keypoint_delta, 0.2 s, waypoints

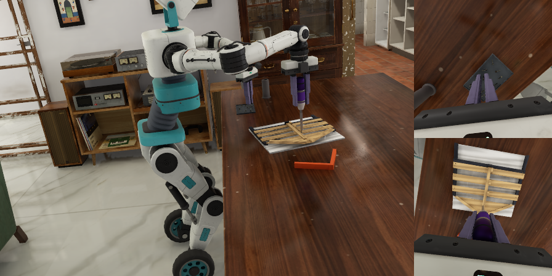R 303 492 1485, 0 100 -1, 98 1 20, 35. L 141 621 1983, 0 100 0, -66 0 -75, 10. Base. Camera 663, -5 37 93, 99 13 0

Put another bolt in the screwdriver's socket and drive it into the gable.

R500499500534500508466499494 L499508500501501501502500500 B500500500
